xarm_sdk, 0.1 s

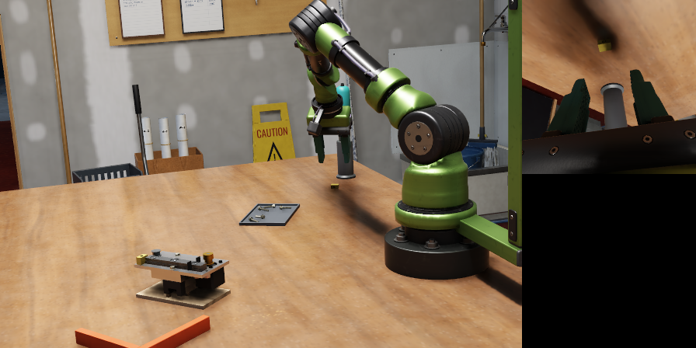R -21 -577 77, -18 -34 -92, 87 -49 1, 49. Camera 561 1185 455, -22 -95 -22, -97 24 -7
arm.set_servo_cartesian([-20.8, -576.7, 76.6, 179.6, 22.9, 60.6])
arm.set_gripper_position(446)

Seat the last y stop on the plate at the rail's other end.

arm.set_servo_cartesian([-19.5, -575.5, 61.0, 179.6, 22.9, 60.6])
